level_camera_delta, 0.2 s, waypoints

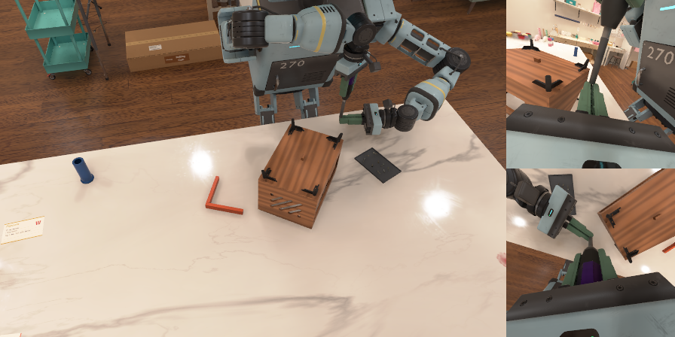R 293 761 973, 0 100 -1, -70 -1 -72, 29. L 303 887 972, -99 8 6, 6 0 100, 3. Base. Camera 1082, -1 76 65, 100 1 0

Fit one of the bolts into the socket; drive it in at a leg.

R500499500501500500471 L500498500500500501502 B500500500
